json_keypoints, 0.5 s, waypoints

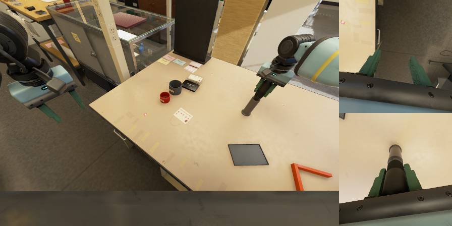R 626 -429 160, 1 -1 -100, 73 68 0, 36. L 421 301 272, -1 1 -100, -73 68 1, 60. Base. Head 0 52. Camera 173 0 579, 62 0 -79, 0 -100 0
{"right": {"points": [624.7, -428.1, 280.4, 605.2, -448.2, 160.4, 646.3, -410.2, 160.5]}, "left": {"points": [421.3, 299.9, 392.0, 391.5, 327.9, 272.4, 449.8, 273.4, 271.7]}, "base": [0.0, 0.0, 0.000], "head": [-0.001, 0.908]}

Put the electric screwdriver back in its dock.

{"right": {"points": [623.7, -428.0, 281.2, 595.6, -456.2, 161.2, 654.3, -401.9, 161.3]}, "left": {"points": [421.1, 300.2, 392.1, 391.3, 328.0, 272.4, 449.6, 273.6, 271.9]}, "base": [-0.1, -0.1, 0.000]}
